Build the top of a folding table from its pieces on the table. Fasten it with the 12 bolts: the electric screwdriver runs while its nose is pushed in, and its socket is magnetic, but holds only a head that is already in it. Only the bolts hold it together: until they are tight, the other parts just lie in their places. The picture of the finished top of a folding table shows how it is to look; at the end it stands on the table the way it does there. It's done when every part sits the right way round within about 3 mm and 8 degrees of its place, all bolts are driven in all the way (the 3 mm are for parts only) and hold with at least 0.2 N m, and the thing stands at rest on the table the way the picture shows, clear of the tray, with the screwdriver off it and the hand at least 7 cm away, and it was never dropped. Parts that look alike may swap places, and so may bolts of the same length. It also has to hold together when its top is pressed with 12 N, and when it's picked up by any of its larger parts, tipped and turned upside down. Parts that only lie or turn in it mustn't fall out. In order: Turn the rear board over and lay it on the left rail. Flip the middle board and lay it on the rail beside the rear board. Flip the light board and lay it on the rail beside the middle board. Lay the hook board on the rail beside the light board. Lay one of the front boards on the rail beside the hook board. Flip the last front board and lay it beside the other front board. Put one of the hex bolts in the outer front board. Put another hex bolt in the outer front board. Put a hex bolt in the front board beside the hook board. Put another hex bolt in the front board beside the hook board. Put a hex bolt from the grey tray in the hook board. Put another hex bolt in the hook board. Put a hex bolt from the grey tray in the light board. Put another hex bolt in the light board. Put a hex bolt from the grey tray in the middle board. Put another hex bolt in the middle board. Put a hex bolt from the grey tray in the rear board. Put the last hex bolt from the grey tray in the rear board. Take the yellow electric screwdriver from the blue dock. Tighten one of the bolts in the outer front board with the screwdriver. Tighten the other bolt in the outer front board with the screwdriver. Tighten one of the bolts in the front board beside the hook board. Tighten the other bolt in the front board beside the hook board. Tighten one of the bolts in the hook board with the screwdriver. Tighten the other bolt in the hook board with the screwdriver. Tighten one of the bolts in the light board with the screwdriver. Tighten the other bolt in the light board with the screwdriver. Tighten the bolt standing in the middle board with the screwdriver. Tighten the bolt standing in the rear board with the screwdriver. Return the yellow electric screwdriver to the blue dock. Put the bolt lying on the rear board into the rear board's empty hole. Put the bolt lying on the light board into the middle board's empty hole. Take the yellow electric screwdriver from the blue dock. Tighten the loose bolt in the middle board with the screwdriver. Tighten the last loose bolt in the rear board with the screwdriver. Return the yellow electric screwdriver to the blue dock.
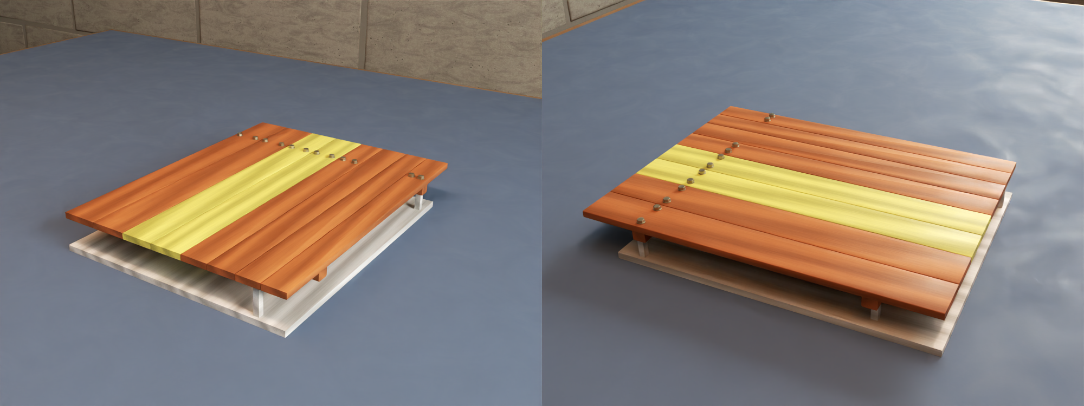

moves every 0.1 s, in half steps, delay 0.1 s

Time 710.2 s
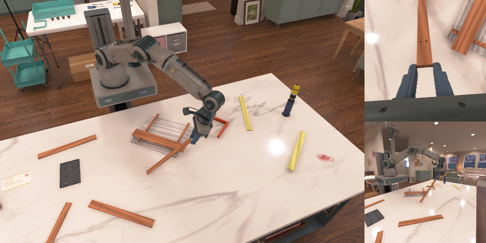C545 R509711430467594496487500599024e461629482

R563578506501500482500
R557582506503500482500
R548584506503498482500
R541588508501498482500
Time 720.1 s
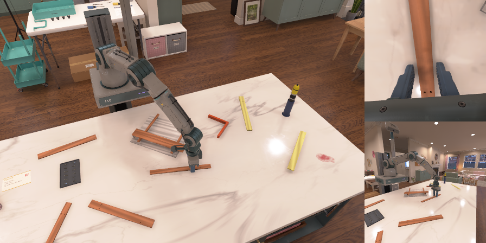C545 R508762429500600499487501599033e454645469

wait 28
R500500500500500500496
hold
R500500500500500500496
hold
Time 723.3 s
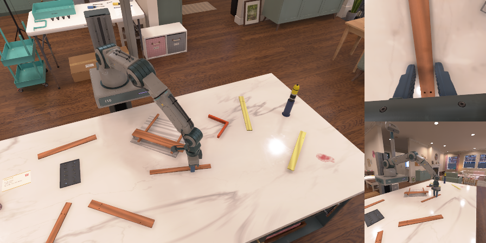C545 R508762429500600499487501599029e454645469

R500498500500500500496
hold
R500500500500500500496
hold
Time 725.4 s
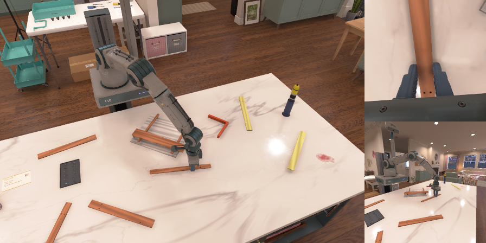C545 R508761429500600499487501599023e454645469

R494440505
R483436514504508501500
R466446525508516500500
R450464536510520501500
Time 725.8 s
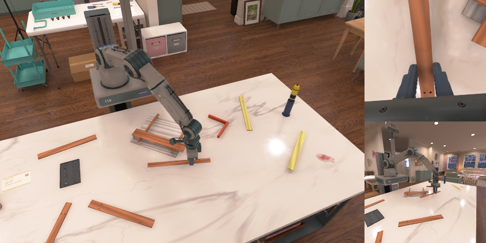C545 R505749432500600500491500600023e451635470

R443480540513522499500
R444490542513524499500
R443494540513526499500
R441496539513526499500
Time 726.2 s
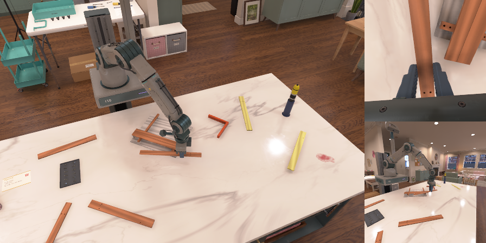C545 R494745440501600508508492599023e444625471

R441496539513524499500
R441496539511524499500
R440496541511524497500
R445502540511522497500
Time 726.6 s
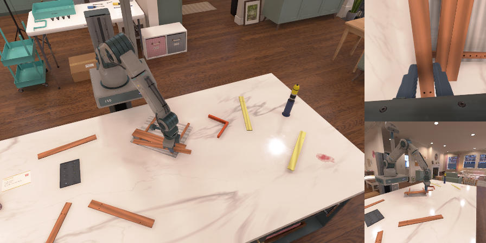C545 R482744448504599516526484595023e436618470

R451512534511520497500
R468522524507514498500
R484530512504508499500
R494524505
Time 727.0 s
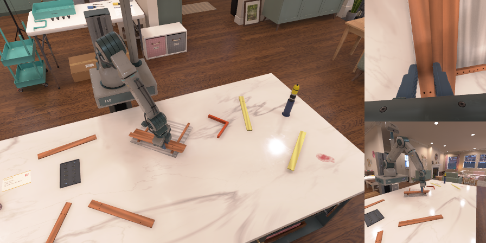C545 R473747454509597521537477590023e428616468

R498512499
hold
hold
hold
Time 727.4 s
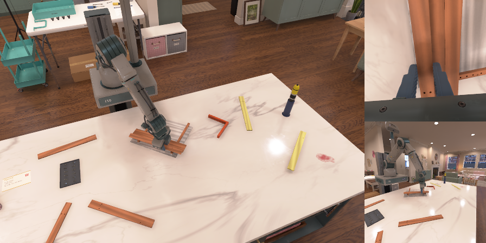C545 R473750454509597522538477590023e429618467

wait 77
R500504500
R499512502502500499500
R499516502505500497500
R500512500505500497500
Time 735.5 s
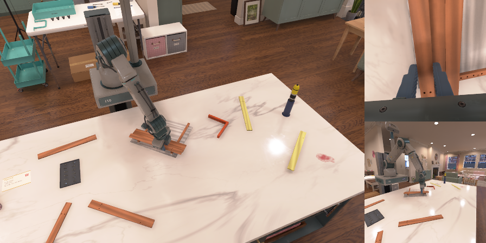C545 R473751455509597522537476590023e429619466

hold
hold
hold
R500500500
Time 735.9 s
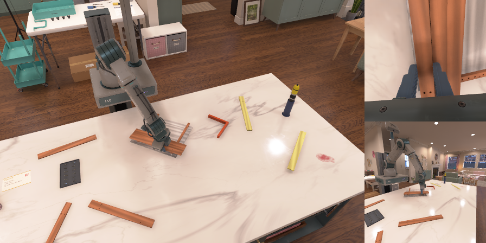C545 R473752455510596524537474589023e428621465

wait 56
R500502500
hold
R499504502
hold
R500502500
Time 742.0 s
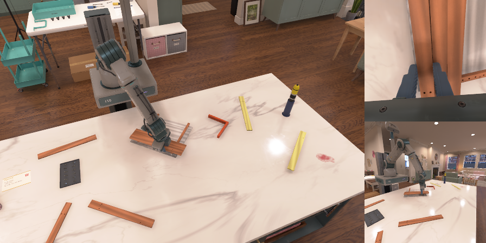C545 R473753455510597524537474589023e428621465

R500502500500500500514
R500502500500500500509
hold
hold
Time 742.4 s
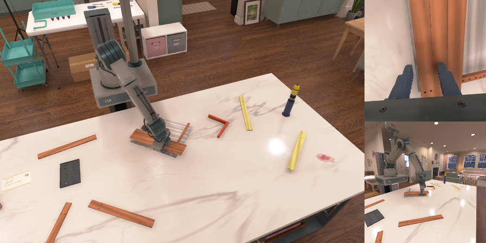C545 R473753455510597524537474589036e428622465

hold
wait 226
R498494499
R497478497
R490462493500504500500
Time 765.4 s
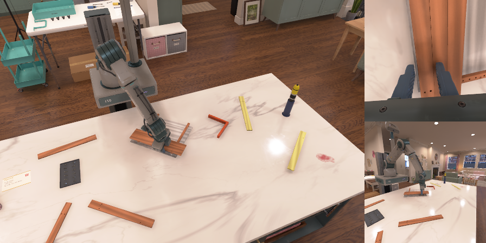C545 R473753455510597524537474589032e428621465

R472452482498510499500
R452458465498518501505
R430476448495524503500
R416496438495528503500
